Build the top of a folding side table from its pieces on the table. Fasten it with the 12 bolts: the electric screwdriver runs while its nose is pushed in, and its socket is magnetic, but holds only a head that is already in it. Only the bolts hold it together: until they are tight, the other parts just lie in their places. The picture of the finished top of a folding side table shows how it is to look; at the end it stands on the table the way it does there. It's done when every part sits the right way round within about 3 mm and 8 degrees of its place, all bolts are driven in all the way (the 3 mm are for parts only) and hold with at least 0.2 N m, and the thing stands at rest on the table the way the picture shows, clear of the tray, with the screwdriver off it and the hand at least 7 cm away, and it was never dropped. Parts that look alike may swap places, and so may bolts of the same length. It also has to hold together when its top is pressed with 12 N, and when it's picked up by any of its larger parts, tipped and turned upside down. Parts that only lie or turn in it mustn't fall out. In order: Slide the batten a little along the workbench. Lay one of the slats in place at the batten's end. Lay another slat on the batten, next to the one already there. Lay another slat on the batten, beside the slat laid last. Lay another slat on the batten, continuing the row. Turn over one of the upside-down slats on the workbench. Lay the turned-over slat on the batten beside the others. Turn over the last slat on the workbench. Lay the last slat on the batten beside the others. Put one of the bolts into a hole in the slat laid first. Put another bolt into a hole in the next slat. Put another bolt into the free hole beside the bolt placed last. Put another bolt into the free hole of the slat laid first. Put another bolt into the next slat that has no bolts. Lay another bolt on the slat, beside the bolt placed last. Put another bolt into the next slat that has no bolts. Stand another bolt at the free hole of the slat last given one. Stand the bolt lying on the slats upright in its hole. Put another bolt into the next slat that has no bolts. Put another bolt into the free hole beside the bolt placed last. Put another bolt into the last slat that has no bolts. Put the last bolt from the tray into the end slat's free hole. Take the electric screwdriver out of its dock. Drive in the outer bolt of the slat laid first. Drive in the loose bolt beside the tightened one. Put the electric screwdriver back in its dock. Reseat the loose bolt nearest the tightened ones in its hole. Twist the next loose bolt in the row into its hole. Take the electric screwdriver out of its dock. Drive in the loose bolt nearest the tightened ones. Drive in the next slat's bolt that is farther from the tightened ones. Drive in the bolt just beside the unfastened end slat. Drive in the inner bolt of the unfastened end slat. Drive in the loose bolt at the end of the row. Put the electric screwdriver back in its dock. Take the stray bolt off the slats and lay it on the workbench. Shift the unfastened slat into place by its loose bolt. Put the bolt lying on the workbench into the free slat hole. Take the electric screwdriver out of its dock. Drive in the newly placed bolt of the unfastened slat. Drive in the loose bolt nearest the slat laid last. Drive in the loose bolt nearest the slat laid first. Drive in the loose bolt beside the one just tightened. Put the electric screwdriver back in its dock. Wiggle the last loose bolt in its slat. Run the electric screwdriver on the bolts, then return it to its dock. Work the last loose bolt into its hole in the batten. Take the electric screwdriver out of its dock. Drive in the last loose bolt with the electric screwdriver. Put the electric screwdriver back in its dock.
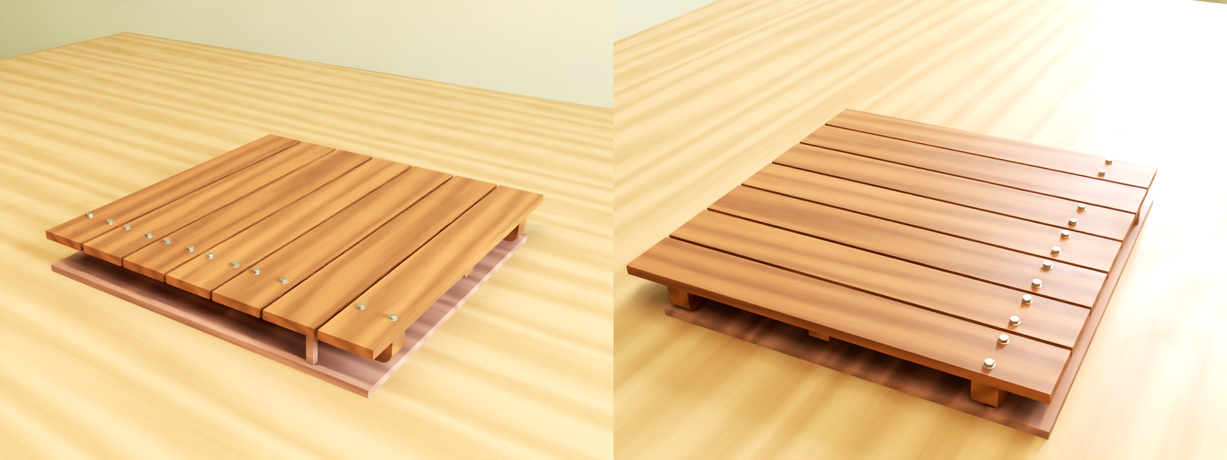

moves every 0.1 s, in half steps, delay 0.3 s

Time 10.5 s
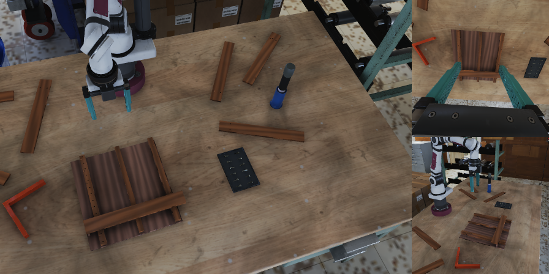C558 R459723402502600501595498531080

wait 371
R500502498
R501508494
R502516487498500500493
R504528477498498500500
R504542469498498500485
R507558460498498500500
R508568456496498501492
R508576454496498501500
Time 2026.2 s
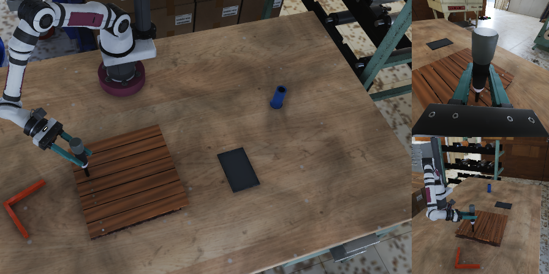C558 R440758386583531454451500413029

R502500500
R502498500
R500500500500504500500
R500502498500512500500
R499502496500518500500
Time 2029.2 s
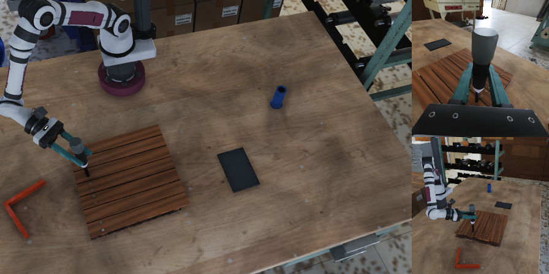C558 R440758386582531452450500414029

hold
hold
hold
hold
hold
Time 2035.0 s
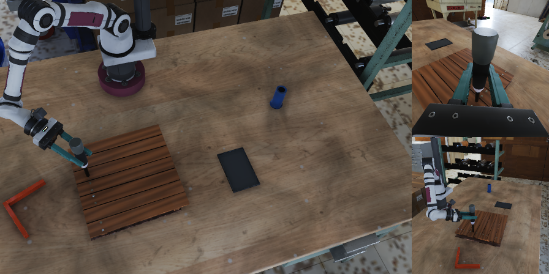C558 R440758386583531453451500413029

R499502496500520500500
R500502498500512500500
R502502502500492500500
R503504504500476500500
R503508504500480500500
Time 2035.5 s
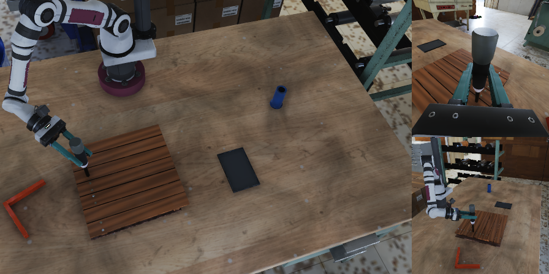C558 R440758385577531444441500419029

R502508502500492500500
R500508500
R500510500500500500500
hold
hold
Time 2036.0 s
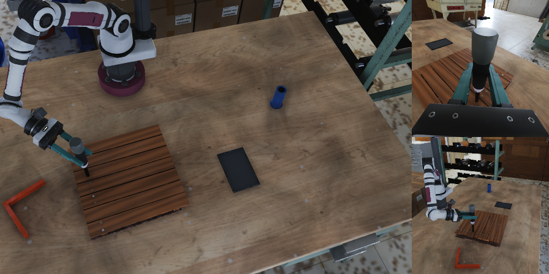C558 R440758386584531454452500412029

R502504500
R502502500
R502498500
R500498500500504502500
R500502498500512502500
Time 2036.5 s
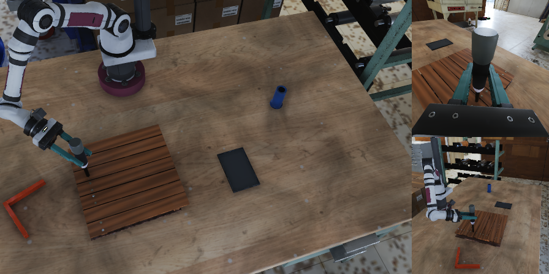C558 R440758386583530454452500412029

R497502496500518500500
R497502496500520500500
hold
R502502502500490500500
R503504504500476500500
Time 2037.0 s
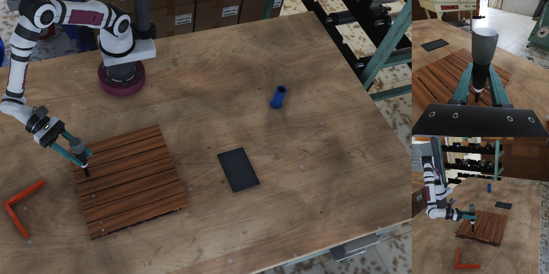C558 R440758385578531446443500418029

R503506504500480502500
R502508502
R500510500500498500500
R500510500
hold
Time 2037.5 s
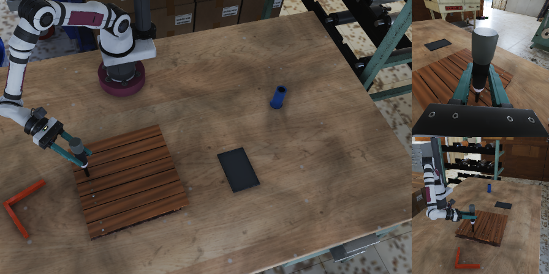C558 R440758386583531454451500413029

hold
R502504500
R502500500
R502498500
R502500500498502500500
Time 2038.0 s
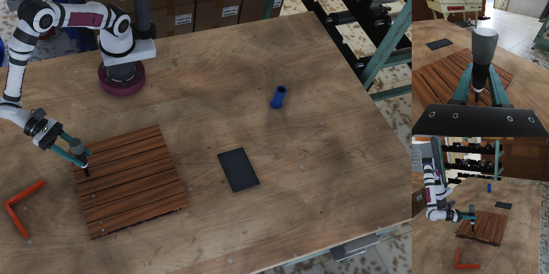C558 R440758386583530454451500413029

R500502500498512500500
R498502498500520500500
R497502496500520500500
hold
R502502500500490502500
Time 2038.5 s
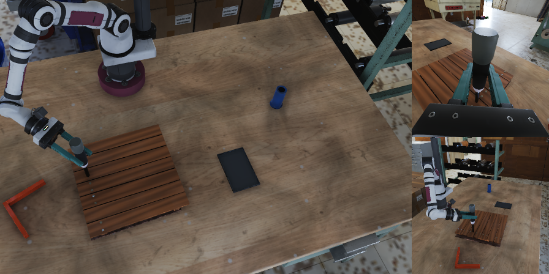C558 R440758386580530448446499416029

R503504504500476502500
R503506504500480500500
R500508502
R500510500500498500500
R500510500
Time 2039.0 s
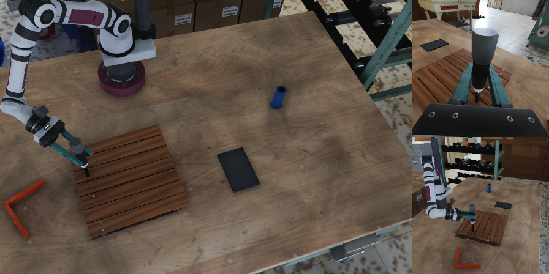C558 R440758386582531452450500414029

hold
hold
R502504500
R502500500
hold
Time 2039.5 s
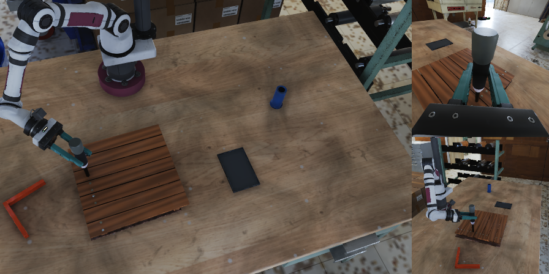C558 R440758386583530454451500413029

R500500500500502502500
R500500500500512502500
R500502498500520500500
R497502496500520500500
hold
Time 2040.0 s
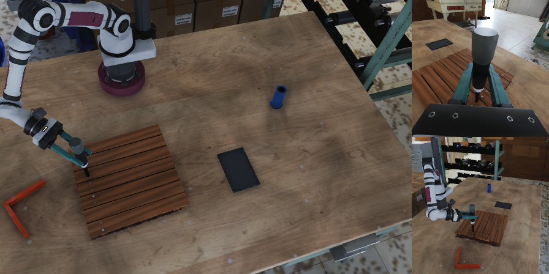C558 R440758386582531452450500413029

R502502502500490500500
R503504504500476502500
R503506504500480500500
R500510502
R500510502500498500500
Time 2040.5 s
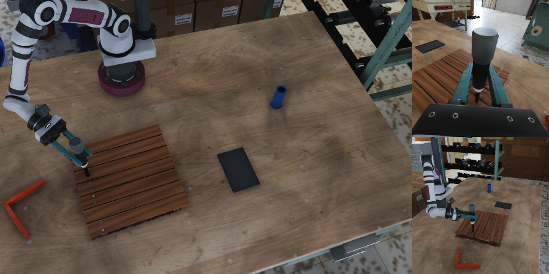C558 R440757386580531448446500416029

R500508500
R502508500
R502506500500500502500
R502504500
R502502500
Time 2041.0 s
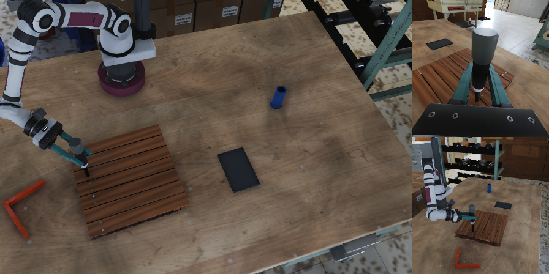C558 R440758386583530454451500413029

R502500500
R500498500500502500500
R500500498500512500500
R499502496500520500500
R497502496500520500500
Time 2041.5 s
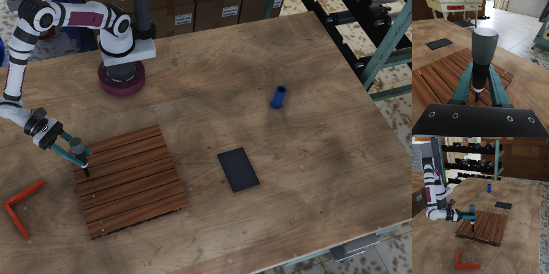C558 R440758386583531454451500413029

hold
R502502502500490500500
R503502504500476502500
R503504504500482502500
hold
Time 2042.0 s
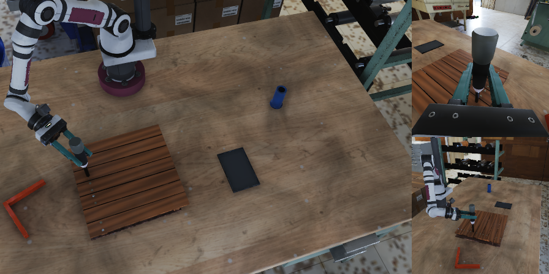C558 R440757385577530444441500419029

hold
R500502500500500500500
hold
hold
hold
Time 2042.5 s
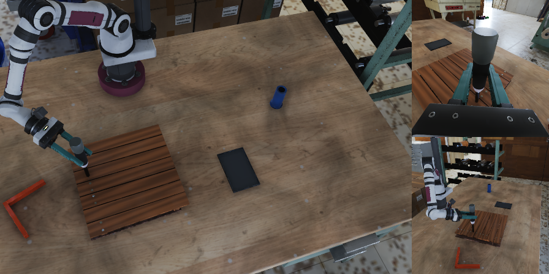C558 R440758386582531452450500413029

hold
hold
hold
hold
hold
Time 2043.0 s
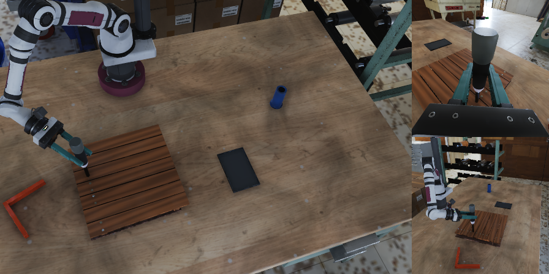C558 R440758386582531452450500413029

hold
hold
hold
hold
hold
hold
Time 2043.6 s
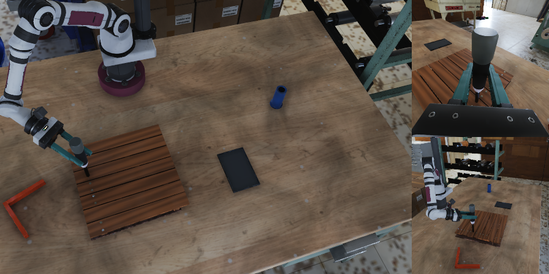C558 R440758386582531452450500413029

hold
hold
hold
hold
hold
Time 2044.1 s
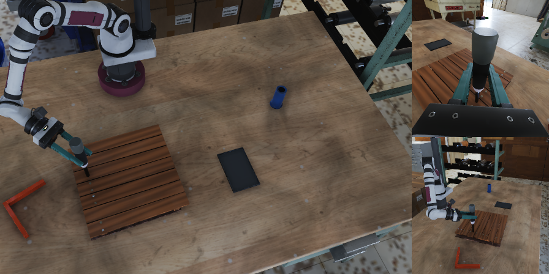C558 R440758386582531452450500413029

hold
hold
hold
hold
hold
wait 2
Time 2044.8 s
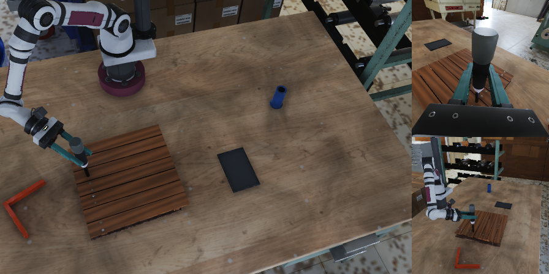C558 R440758386582531452450500413029

hold
hold
hold
hold
hold
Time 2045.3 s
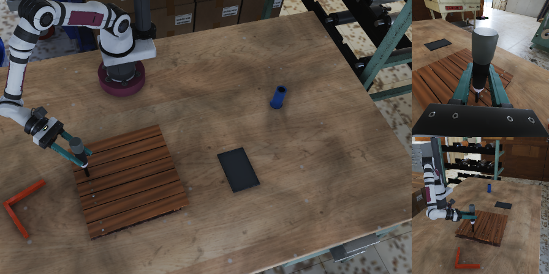C558 R440758386582531452450500413029

hold
hold
hold
hold
hold
hold
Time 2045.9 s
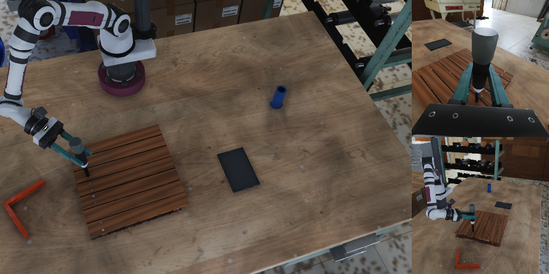C558 R440758386582531452450500413029

hold
hold
hold
hold
hold
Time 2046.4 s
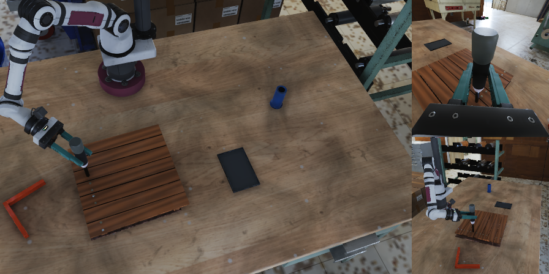C558 R440758386582531452450500413029

hold
hold
hold
hold
hold
